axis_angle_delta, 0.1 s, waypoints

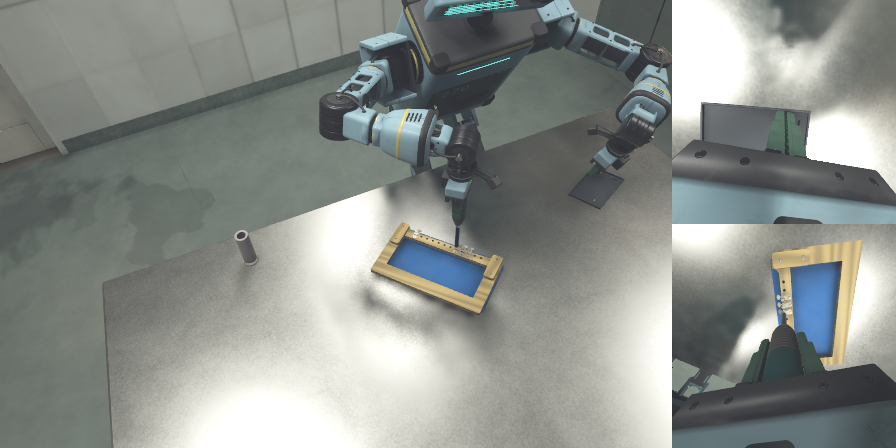R 527 -259 180, 1 1 -100, 73 -69 0, 36. L 443 239 22, -32 -11 -94, -32 95 0, 2. Base. Camera 1320 -745 1197, -65 13 -75, 33 93 -12

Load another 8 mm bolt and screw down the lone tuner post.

right position: 0.0 0.0 -0.3; rotation: 0.27 -0.95 -0.18 0.2; gripper: 0.0
left position: 0.0 0.0 1.1; rotation: 0.09 0.10 0.99 0.8; gripper: 0.0
base: 0.0 0.0 0.0
